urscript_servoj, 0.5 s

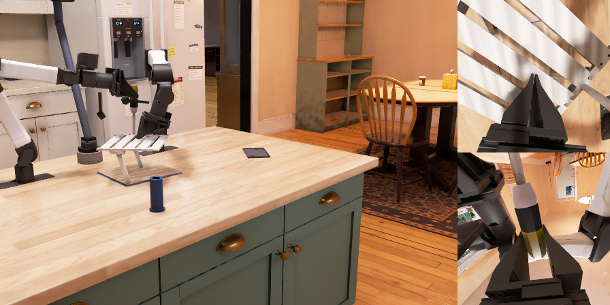R joints 66 -22 123 -3 91 0, 228 72 285, 41 90 -14, -91 42 0, 27. L joints 33 13 89 75 71 99, 300 30 148, -14 -29 -95, -91 42 0, 3. Camera 1772 -1031 548, -67 70 -25, 72 69 0
servoj([1.1493, -0.3864, 2.1473, -0.0518, 1.5803, 0.0043]) # right
rq_move(162) # right
servoj([0.5742, 0.2302, 1.5533, 1.3139, 1.2416, 1.7195]) # left
rq_move(245) # left

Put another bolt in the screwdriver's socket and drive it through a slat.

rq_move(196) # right
